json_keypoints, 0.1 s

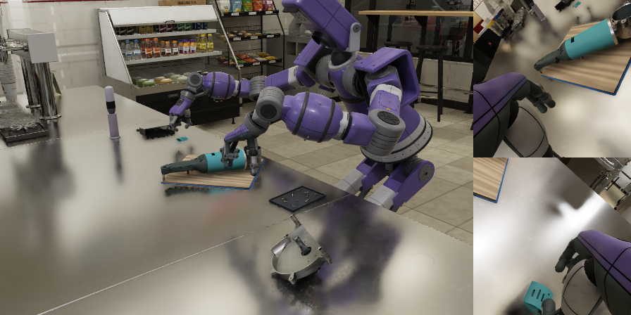R 587 -466 40, 0 0 -100, 87 49 1, 26, tips 16 18 107, 16 76 108, 6 44 74, -10 40 66. L 583 236 126, 8 3 -100, -44 90 -1, 80, tips 15 1 124, 24 -94 126, 7 -95 125, -10 -40 66. Base. Camera 978 1305 572, -32 -88 -34, -94 35 -2
{"right": {"points": [586.7, -466.4, 160.5, 567.0, -477.3, 40.3, 607.5, -454.6, 40.6], "thumb": [16.2, 18.3, 106.7], "index": [16.3, 75.6, 107.7], "middle": [6.5, 43.8, 74.0], "ring": [-10.0, 40.4, 66.2]}, "left": {"points": [572.8, 232.8, 245.3, 560.8, 281.5, 125.3, 604.9, 191.4, 126.3], "thumb": [14.8, 0.8, 124.5], "index": [23.9, -94.3, 125.6], "middle": [6.7, -94.7, 125.5], "ring": [-9.8, -40.4, 65.8]}, "base": [0.0, 0.0, 0.000]}

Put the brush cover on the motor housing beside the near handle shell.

{"right": {"points": [586.8, -467.8, 143.6, 567.1, -478.7, 23.5, 607.5, -456.0, 23.7], "thumb": [15.9, 18.4, 107.0], "index": [16.3, 75.8, 107.7], "middle": [6.5, 43.8, 74.1], "ring": [-9.9, 40.5, 65.6]}, "left": {"points": [572.8, 232.8, 245.3, 560.8, 281.5, 125.3, 605.0, 191.5, 126.3], "thumb": [14.9, 1.2, 124.4], "index": [23.9, -94.7, 125.6], "middle": [6.7, -95.5, 125.3], "ring": [-9.9, -40.3, 65.2]}, "base": [-0.1, 0.0, 0.000]}
